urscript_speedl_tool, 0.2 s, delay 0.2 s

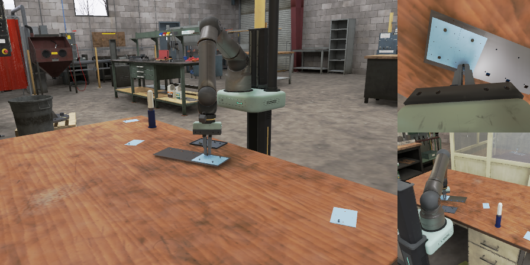R 21 425 1277, -3 99 -12, -99 -1 15, 5. Base. Camera 1209, -1 26 97, 100 3 0

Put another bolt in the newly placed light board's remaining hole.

speedl(in_tool([0.000, 0.000, 0.000, -0.01, 0.01, 0.01]), a=5)
rq_move(209)
set_base([0.000, 0.000, 0.00])
